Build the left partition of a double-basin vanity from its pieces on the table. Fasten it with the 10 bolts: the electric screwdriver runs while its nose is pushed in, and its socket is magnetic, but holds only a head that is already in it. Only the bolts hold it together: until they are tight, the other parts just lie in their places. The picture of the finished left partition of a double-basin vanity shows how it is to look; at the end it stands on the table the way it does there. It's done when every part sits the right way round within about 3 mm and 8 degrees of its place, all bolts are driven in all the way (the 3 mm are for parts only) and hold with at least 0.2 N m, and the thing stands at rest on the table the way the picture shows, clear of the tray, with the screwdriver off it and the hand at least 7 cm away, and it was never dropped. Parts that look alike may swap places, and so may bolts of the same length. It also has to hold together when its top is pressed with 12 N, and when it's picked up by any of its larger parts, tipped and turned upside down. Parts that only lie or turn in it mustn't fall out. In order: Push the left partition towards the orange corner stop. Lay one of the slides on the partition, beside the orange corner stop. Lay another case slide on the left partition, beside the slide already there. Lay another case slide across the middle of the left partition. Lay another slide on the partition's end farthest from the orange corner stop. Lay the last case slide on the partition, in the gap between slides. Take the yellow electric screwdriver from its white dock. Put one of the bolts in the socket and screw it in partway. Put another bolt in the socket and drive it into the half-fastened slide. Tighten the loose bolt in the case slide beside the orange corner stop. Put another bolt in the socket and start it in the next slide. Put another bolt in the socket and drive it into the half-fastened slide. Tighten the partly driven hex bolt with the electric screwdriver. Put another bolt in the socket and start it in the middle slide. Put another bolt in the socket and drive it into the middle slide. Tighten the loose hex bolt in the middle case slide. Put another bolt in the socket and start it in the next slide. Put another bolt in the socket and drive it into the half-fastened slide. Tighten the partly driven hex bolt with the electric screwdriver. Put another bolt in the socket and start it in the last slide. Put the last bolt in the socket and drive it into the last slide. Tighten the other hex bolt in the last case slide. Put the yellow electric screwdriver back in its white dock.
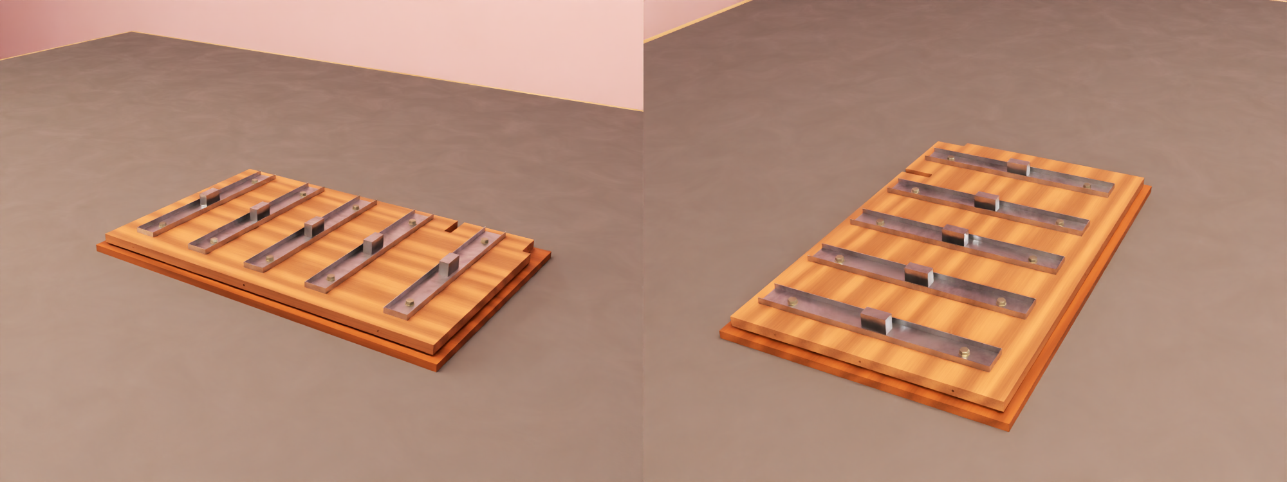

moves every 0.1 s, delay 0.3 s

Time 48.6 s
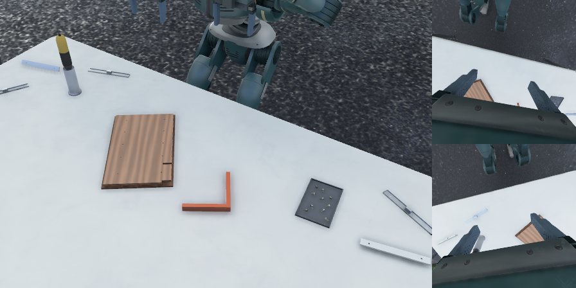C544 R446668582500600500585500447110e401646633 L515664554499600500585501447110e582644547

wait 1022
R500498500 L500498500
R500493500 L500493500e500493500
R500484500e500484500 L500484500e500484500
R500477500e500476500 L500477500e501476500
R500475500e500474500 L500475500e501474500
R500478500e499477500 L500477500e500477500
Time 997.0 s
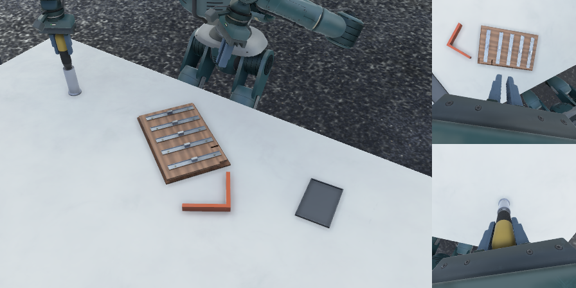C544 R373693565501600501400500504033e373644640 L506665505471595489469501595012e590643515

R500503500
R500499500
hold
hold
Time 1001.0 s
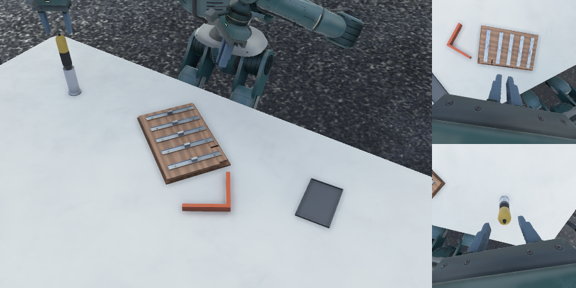C544 R374672566501600501400501503060e373637638 L506665505471595489469501595012e590643515

R510501516
R505501507
R502501503
hold
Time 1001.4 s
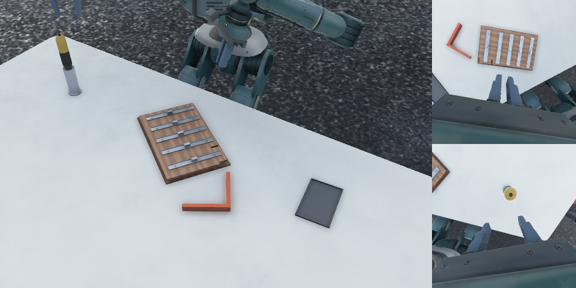C544 R381665578500600500400500503060e373637647 L506665506471595489469501595012e590643515

hold
hold
R500500499
hold
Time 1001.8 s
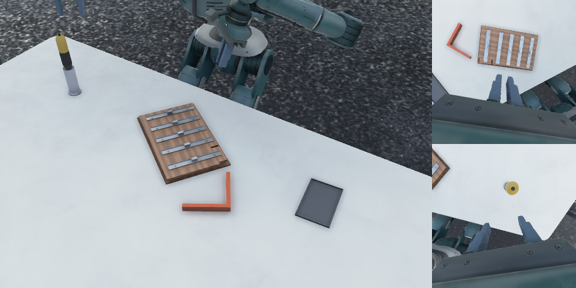C544 R382665580501600501400501503060e374637649 L506665506471595489469501595012e590643515

hold
hold
hold
hold
hold
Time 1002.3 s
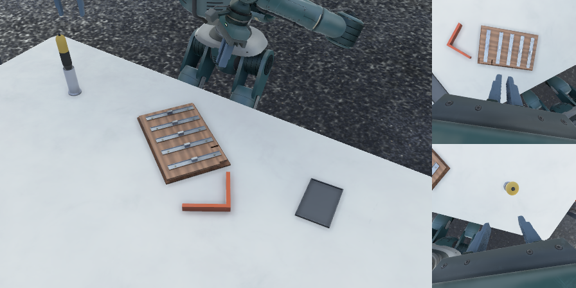C544 R382665580501600501400501503060e374637649 L506665506471595489469501595012e590643515

hold
hold
hold
hold
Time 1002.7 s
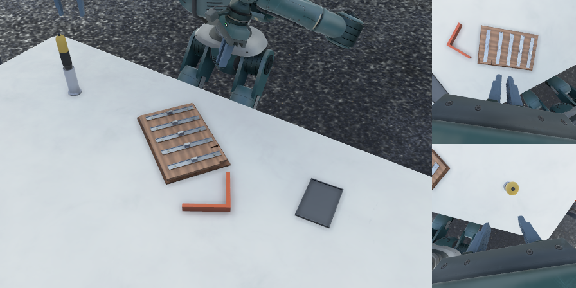C544 R382665580501600501400501503060e374637649 L506665506471595489469501595012e590643515

done
